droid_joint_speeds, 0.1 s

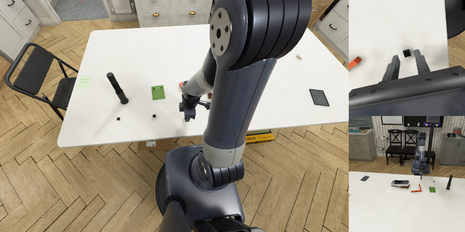R joints -9 26 123 1 31 101, 334 49 35, 0 1 -100, -100 5 0, 34. Torso joints 430. Base. Camera 4 147 676, 47 -5 -88, -10 -100 0

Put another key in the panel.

[-0.03, 0.16, 0.02, 0.01, -0.18, 0.02, 0.72, 0.000, 0.000, 0.000, 0.00]
